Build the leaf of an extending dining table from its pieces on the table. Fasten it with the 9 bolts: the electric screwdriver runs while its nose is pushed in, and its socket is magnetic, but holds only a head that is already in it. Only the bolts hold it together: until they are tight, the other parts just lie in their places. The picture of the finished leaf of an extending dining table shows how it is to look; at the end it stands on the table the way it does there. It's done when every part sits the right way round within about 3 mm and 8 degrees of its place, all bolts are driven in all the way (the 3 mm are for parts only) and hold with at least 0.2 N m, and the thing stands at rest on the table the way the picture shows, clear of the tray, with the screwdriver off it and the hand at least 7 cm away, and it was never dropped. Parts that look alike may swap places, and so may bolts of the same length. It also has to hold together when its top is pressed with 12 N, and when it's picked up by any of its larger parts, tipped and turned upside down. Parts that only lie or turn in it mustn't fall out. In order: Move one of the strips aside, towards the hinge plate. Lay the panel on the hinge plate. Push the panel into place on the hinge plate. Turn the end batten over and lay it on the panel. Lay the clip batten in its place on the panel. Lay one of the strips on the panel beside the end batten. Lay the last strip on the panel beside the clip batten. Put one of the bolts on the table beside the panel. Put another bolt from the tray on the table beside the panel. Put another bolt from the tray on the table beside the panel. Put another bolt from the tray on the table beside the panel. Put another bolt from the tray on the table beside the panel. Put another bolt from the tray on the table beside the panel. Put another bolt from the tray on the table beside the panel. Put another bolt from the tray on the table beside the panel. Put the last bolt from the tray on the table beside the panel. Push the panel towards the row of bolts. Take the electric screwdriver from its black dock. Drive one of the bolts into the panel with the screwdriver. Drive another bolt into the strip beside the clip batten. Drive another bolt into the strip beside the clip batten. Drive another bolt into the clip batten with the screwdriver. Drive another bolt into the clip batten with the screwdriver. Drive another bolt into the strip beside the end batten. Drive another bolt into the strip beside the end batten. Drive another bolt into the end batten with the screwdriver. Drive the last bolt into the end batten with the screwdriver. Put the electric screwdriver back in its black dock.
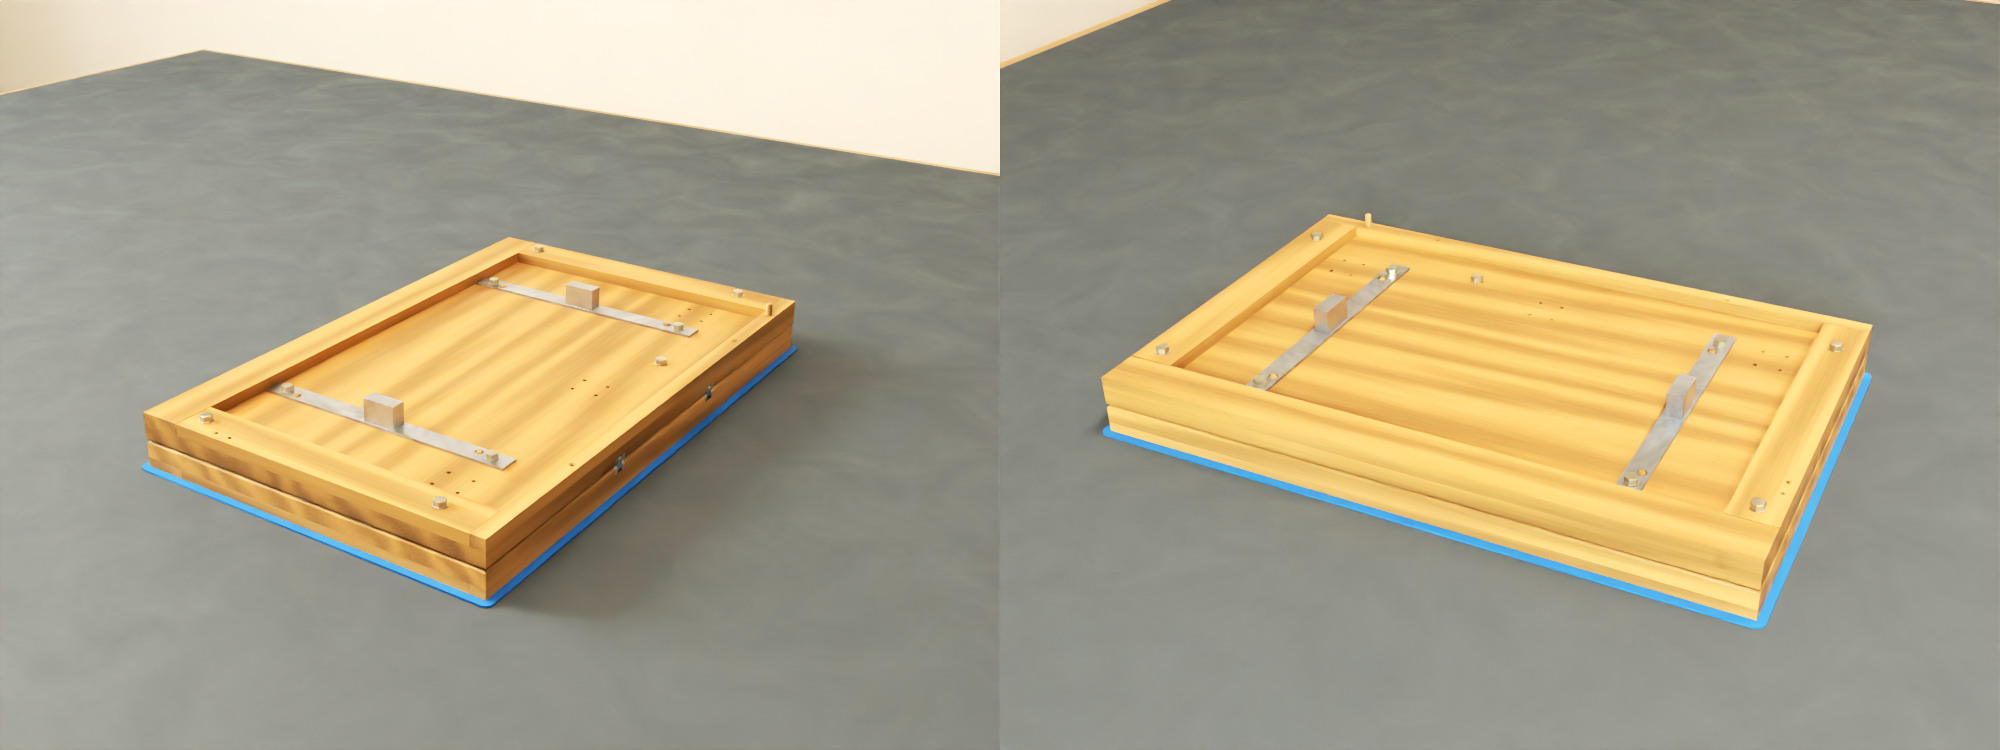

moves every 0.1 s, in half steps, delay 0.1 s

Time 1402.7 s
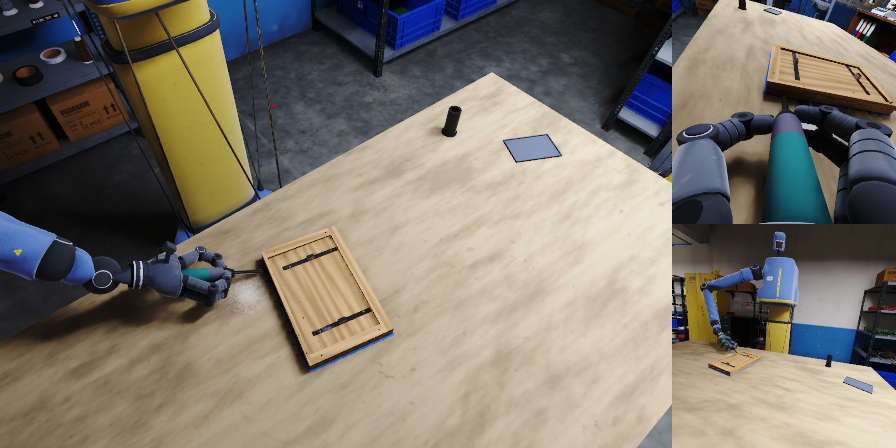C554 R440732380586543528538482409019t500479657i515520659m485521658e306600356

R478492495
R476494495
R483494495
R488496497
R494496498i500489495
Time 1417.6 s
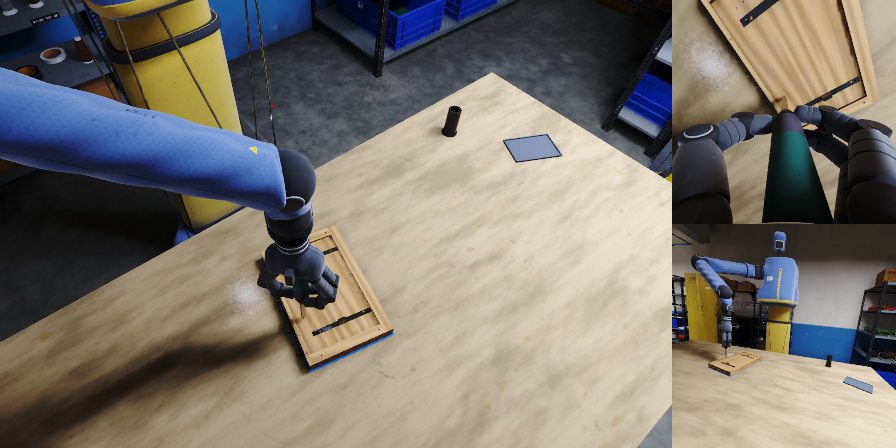C554 R485711353502600494599498484019t500479657i515520659m485521658e397565335

R498498504
R499502502i500488494
R499504502
R501504503
R501504503
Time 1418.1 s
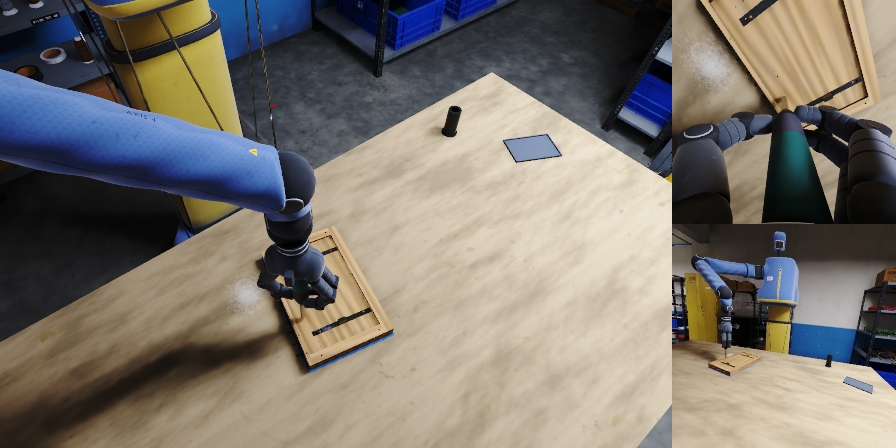C554 R485713354502600495599498484019t500479657i515520659m485521658e397567335

R501502503
R499496502
R498494504
hold
hold
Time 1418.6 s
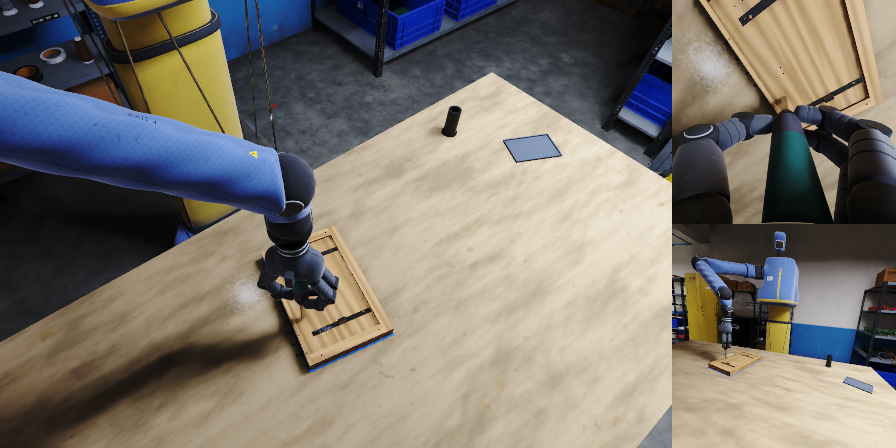C554 R485713354502600495599497484019t500479657i515520659m485521658e396567335

hold
hold
hold
R501498503
R501502503
R499506502
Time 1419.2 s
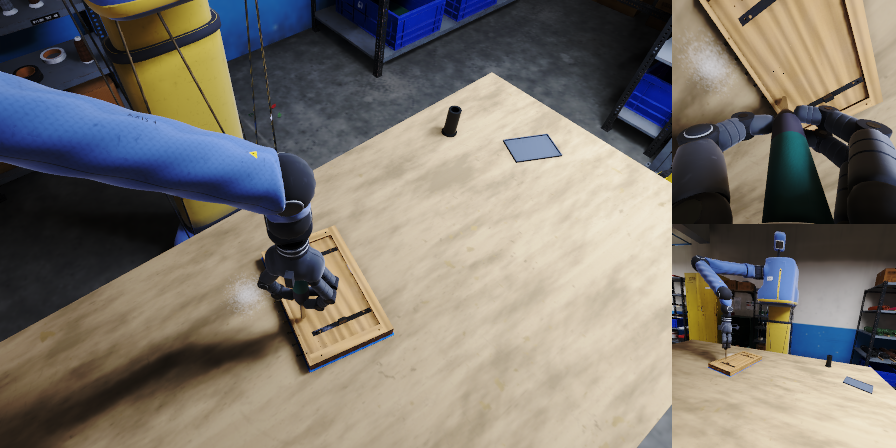C554 R485713354502600494599497484019t500479657i515520659m485521658e396567335

R499508502
hold
hold
R498504504
hold
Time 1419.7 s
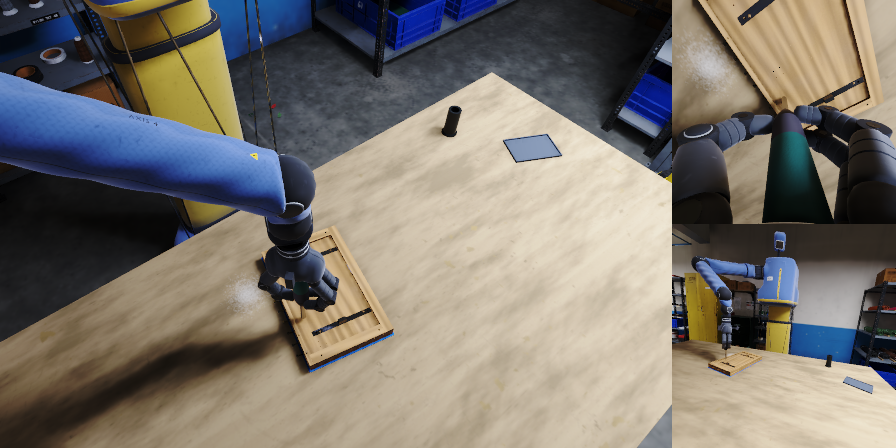C554 R485714353502600495599497484019t500479657i515520658m485521658e397567335

R498506504
hold
hold
R498506504
hold
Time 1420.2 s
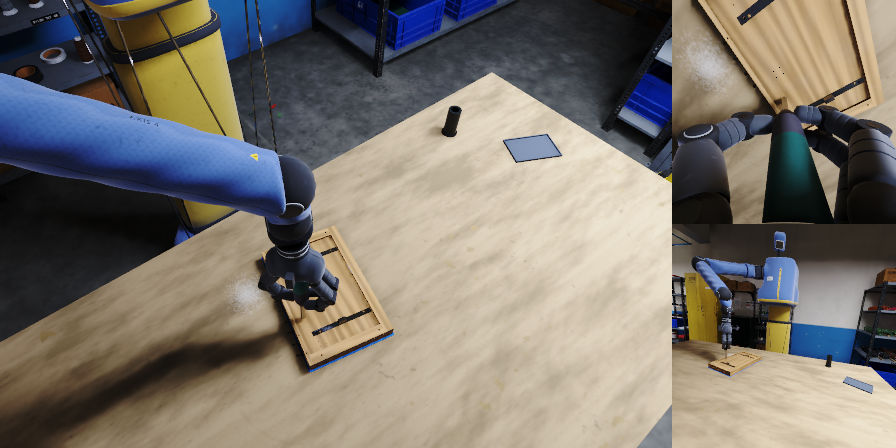C554 R485714354502600494599497484019t500479657i515520658m485521658e397568336

hold
hold
R499506502
hold
R498506504
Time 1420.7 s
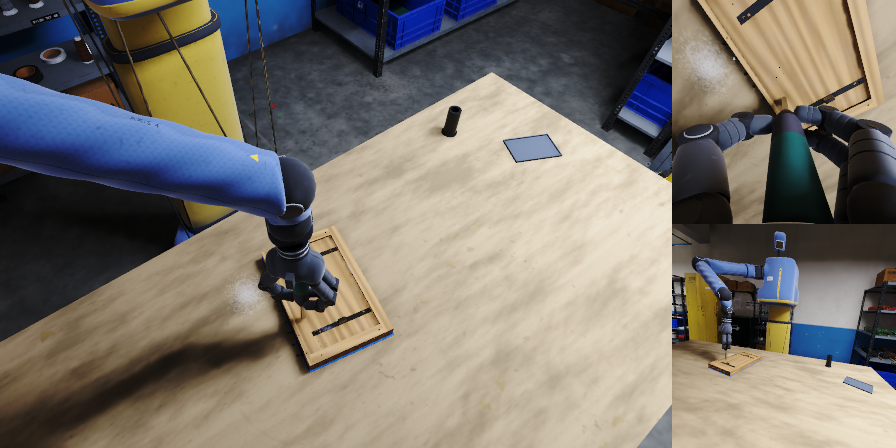C554 R485715353502600495599497485019t500479657i515520658m485520658e397568336

R498506504
hold
hold
R498506504
hold
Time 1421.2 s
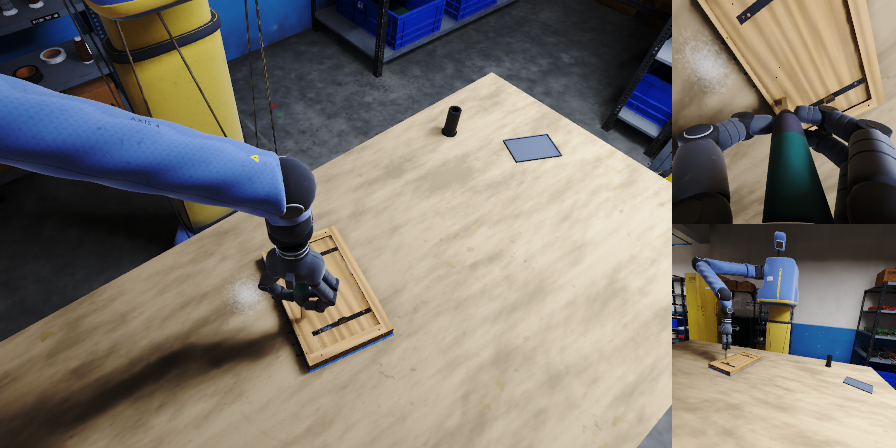C554 R485715353502600495599497485019t500479657i515520658m485520658e397568336

R498506504
hold
R498508504
hold
Ri500489495
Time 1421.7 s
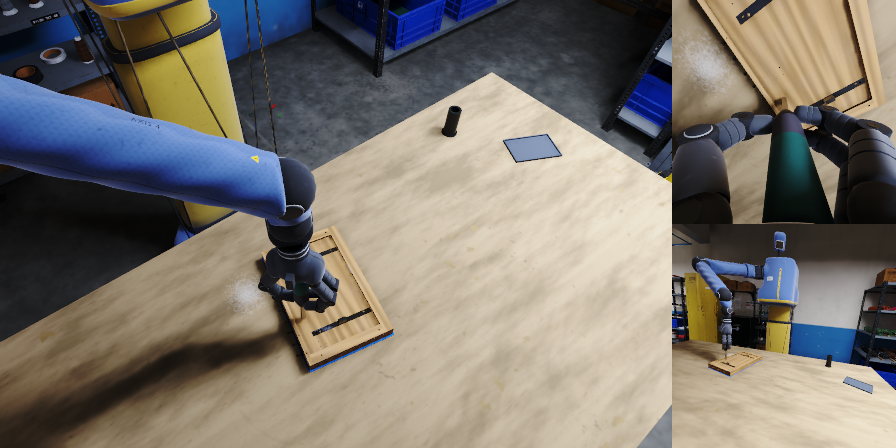C554 R485715354502600494599497485019t500479657i515520658m485520658e397568336

hold
hold
hold
hold
R499506502
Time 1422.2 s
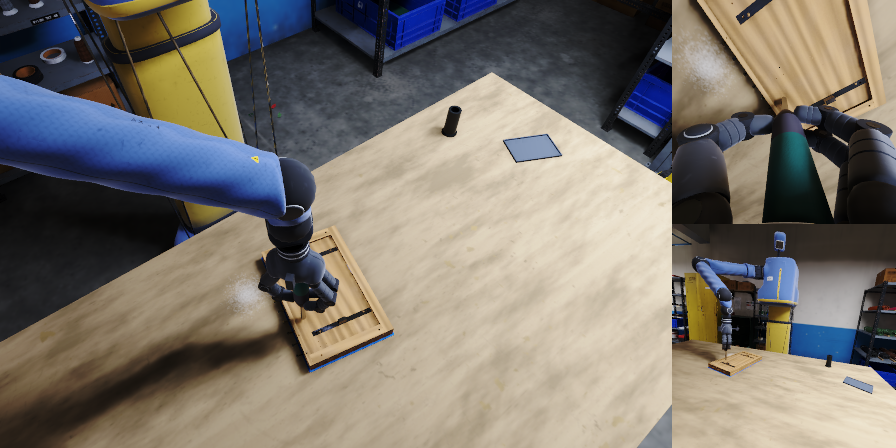C554 R485715354502600494599497485019t500479657i515520658m485520658e397569336

hold
R498506504
R498506504
hold
R498508504
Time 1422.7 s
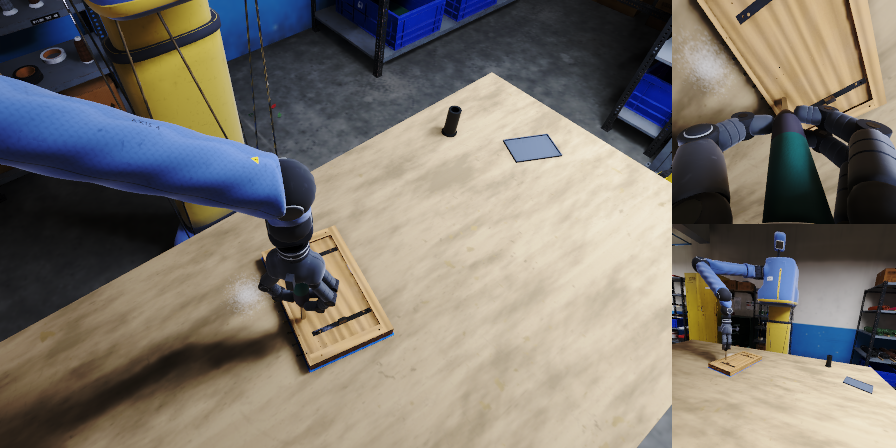C554 R485716354502600495599497485019t500479657i515520658m485521658e397569336

hold
hold
R499506502
hold
hold
hold
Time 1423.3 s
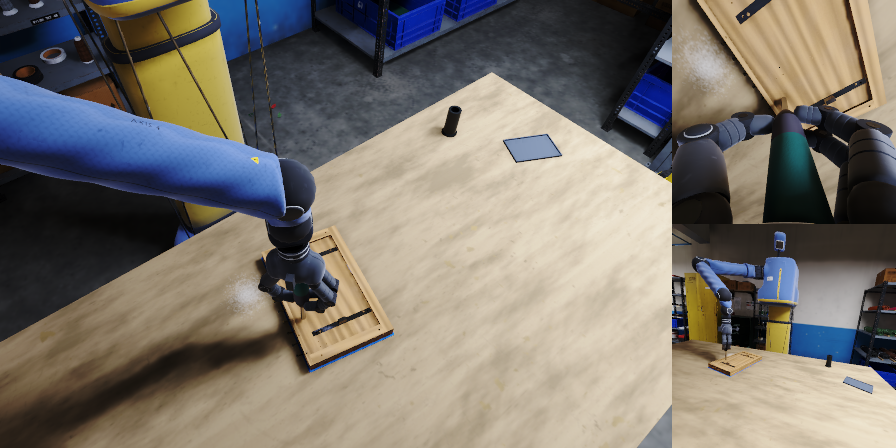C554 R485716353502600495599497485019t500479657i515520658m485520658e397569336

hold
hold
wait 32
R498504504
R497498503
R497488503
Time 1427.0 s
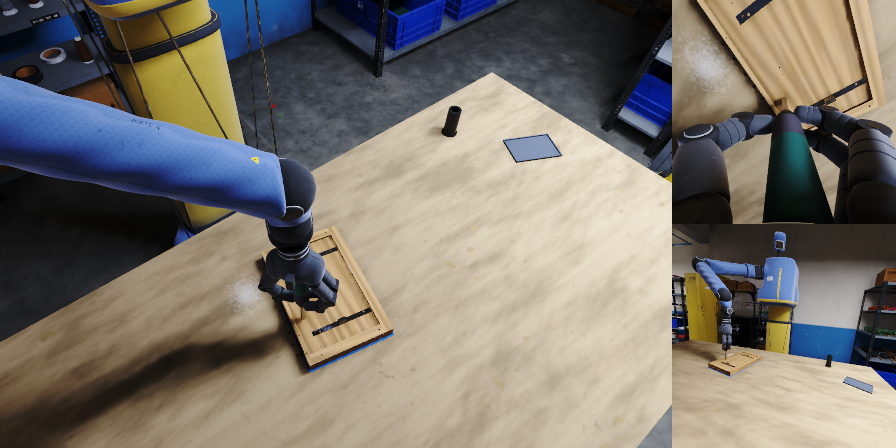C554 R485715354502600495599497485019t500479657i515520658m485521658e397569336

R497478503501502498500
R490472504507508499500i500488494
R478462506514514497500
R460466508524522495500
R444472510532532489500e389506487
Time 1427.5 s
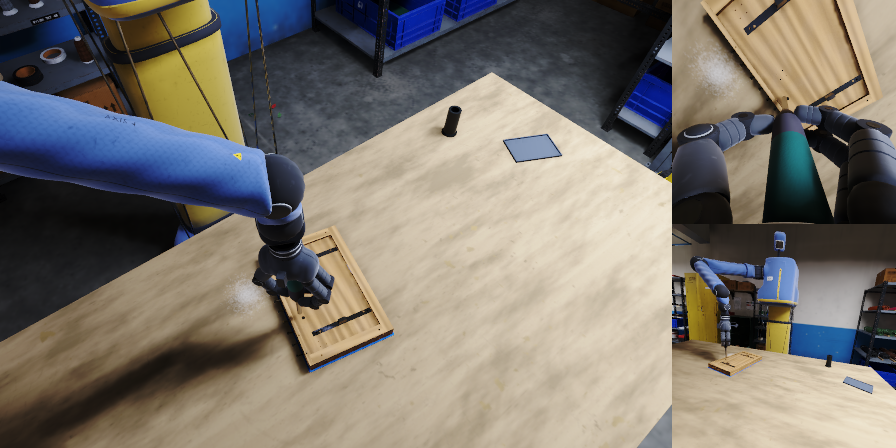C554 R482710354504600501597497477019t500479657i515520659m485521658e390567334

R432484513538536487500
R424492517539538484500
R420502521538538481500
R415508524537540478500
R413516529536538476500e331538533
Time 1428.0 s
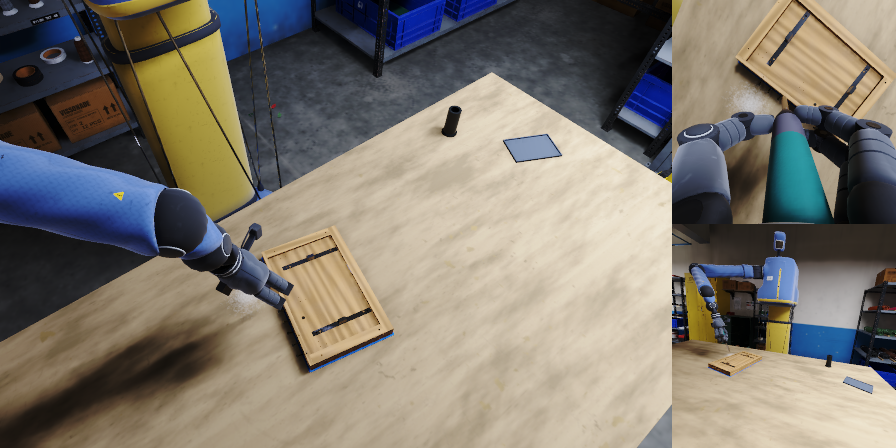C554 R464708359522593529584497446019t500479657i515520659m485521658e355571333

R411524533534538475500
R417532533531538472500
R426538528527536470500
R442548522525536469500
R461554516523534470500e426548550
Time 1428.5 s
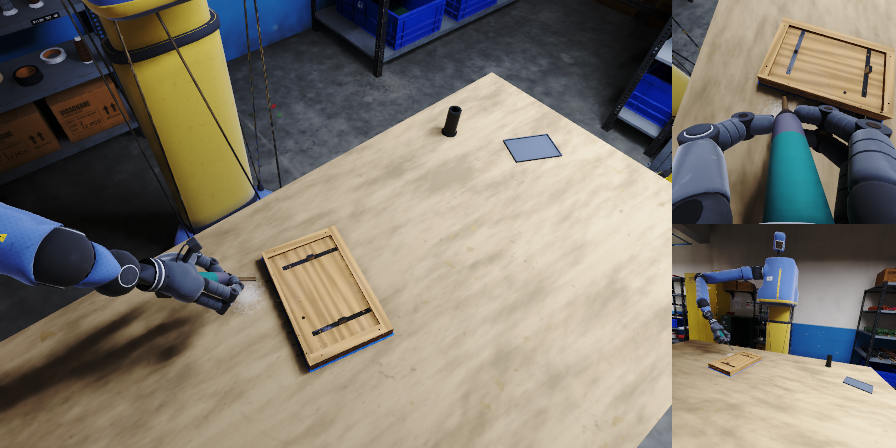C554 R444715366553575540562499421019t500479657i515520659m485521658e316581345

R473554513518530473500
R480546507513524477500
R487536505508516486500
R494526504503508493500
R498516504
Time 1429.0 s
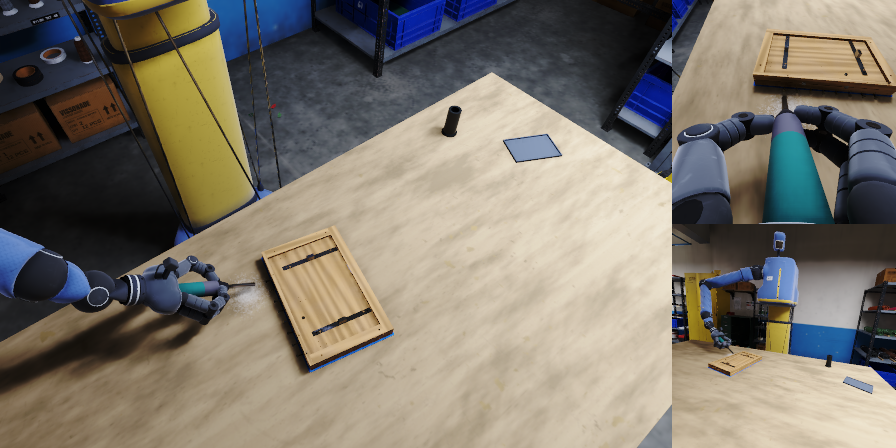C554 R439727368572559536544500410019t500479657i515520659m485521658e304592354

R501508503498502499500
hold
R499498502
hold
hold
